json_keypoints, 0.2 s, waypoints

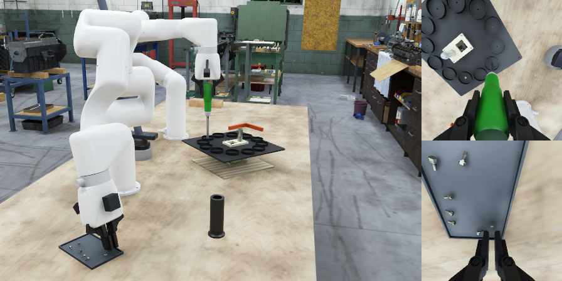R 193 -715 41, 23 -11 -97, 41 91 0, 8. L 276 61 292, 2 -2 -100, -98 -18 -2, 34. Camera 630 -1581 596, -19 94 -29, 98 21 2
{"right": {"points": [165.2, -702.5, 156.8, 187.4, -728.1, 40.8, 199.1, -702.3, 40.8]}, "left": {"points": [273.3, 62.9, 411.5, 249.2, 56.1, 291.0, 302.7, 65.7, 292.0]}}

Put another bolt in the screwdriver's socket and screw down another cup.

{"right": {"points": [165.2, -702.5, 156.8, 187.3, -728.6, 40.9, 199.3, -702.0, 40.9]}, "left": {"points": [273.5, 62.8, 407.5, 265.2, 59.2, 287.4, 284.9, 62.7, 287.6]}}
